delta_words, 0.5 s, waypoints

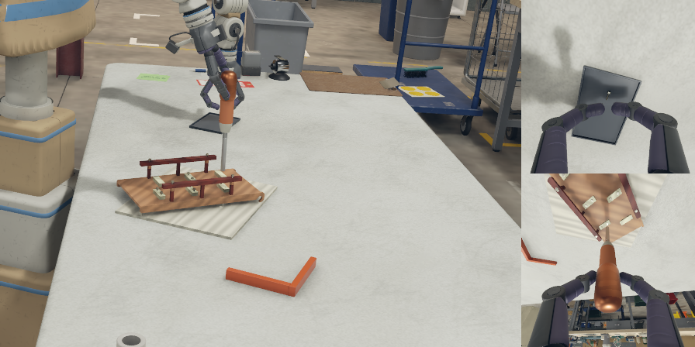R -25 491 1742, 43 90 -5, 14 -2 99, 29, tips 0 -23 145, 0 22 145. L -45 707 2296, 0 100 0, 100 0 -2, 8, tips 0 13 130, 0 -12 131. Base. Camera 739, 3 36 93, 100 -9 0

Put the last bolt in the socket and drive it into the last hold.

R up 1 close 15t500523491i500468485 L down 2 cw 18 open 1i500500500 B500500500
